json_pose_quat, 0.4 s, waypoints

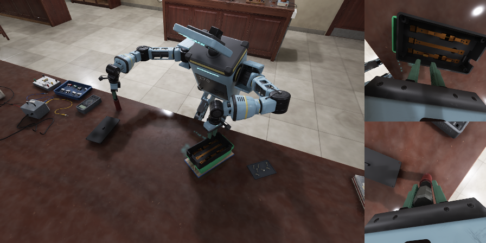R 588 -533 140, 17 -12 -98, -58 -81 0, 35. L 494 253 171, -2 1 -100, 95 -32 -2, 26. Base. Camera 1166 532 1009, -56 -41 -72, -61 79 1
{"right": {"position": [0.588, -0.533, 0.140], "rotation": [0.031, 0.948, -0.303, 0.098], "gripper": 0.035}, "left": {"position": [0.494, 0.253, 0.171], "rotation": [0.009, -0.812, -0.583, 0.004], "gripper": 0.026}, "base": [0.000, 0.000, 0.000]}

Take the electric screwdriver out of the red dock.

{"right": {"position": [0.589, -0.533, 0.142], "gripper": 0.019}}
